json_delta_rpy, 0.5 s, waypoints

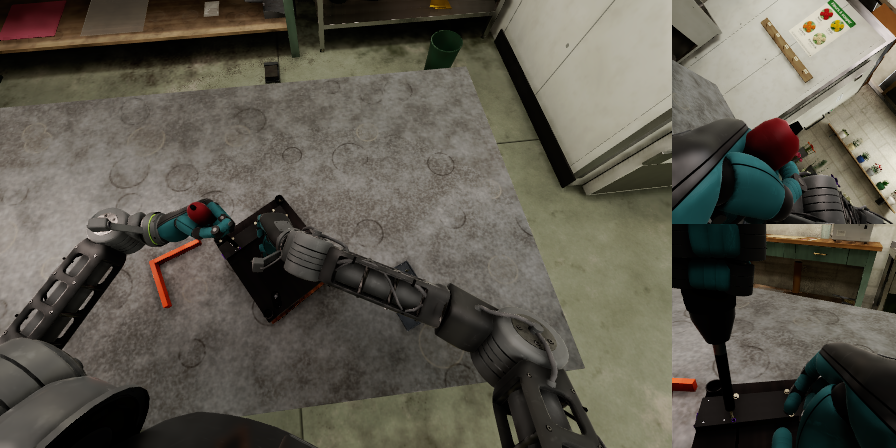R 326 267 93, -30 39 -87, 80 61 0, 7, tips 18 31 106, 18 63 108, 6 44 74, -10 40 66. L 283 257 255, -18 -98 2, -98 18 0, 0, tips 35 -64 103, 20 -38 68, 6 -37 68, -9 -34 61. Base. Camera 211 22 736, 33 14 -93, 40 -92 0

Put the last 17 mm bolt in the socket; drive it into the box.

{"right": {"position": {"x": 0.2, "y": 0.1, "z": 0.1}, "rotation": {"roll": 0.0, "pitch": -0.1, "yaw": 0.1}, "thumb": {"thumb_x": 0.6, "thumb_y": 0.0, "thumb_z": 0.8}, "index": {"index_x": 0.0, "index_y": -0.2, "index_z": -0.1}, "middle": {"middle_x": -0.3, "middle_y": 0.3, "middle_z": 0.0}, "ring": {"ring_x": 0.0, "ring_y": 0.6, "ring_z": -0.1}}, "left": {"position": {"x": 0.4, "y": 0.9, "z": -5.7}, "rotation": {"roll": 0.1, "pitch": -0.5, "yaw": -0.1}, "thumb": {"thumb_x": -0.7, "thumb_y": -1.4, "thumb_z": -0.7}, "index": {"index_x": 1.7, "index_y": -8.1, "index_z": -11.1}, "middle": {"middle_x": 0.4, "middle_y": -7.1, "middle_z": -10.1}, "ring": {"ring_x": -1.0, "ring_y": -8.4, "ring_z": -6.8}}, "base": {"forward": 0.1, "left": 0.2, "turn_left": 0.0}}
